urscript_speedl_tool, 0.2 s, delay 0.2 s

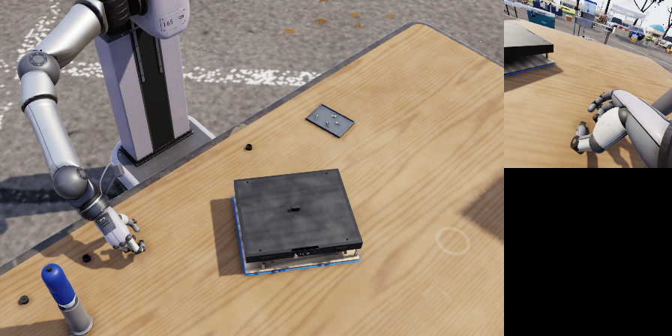R -236 999 630, 47 85 24, 38 5 -92, 18, tips 14 18 91, 14 61 92, 6 36 62, -8 34 56. Base. Camera 1788, 1 77 64, 100 -1 0

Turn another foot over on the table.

speedl(in_tool([0.008, 0.002, -0.017, -0.01, -0.66, 0.02]), a=5)
rq_move(196)
set_thumb([0.000, 0.000, 0.000])
set_index([0.000, 0.000, 0.000])
set_middle([0.000, 0.000, 0.000])
set_ring([0.000, 0.000, 0.000])
set_base([0.000, 0.000, 0.00])
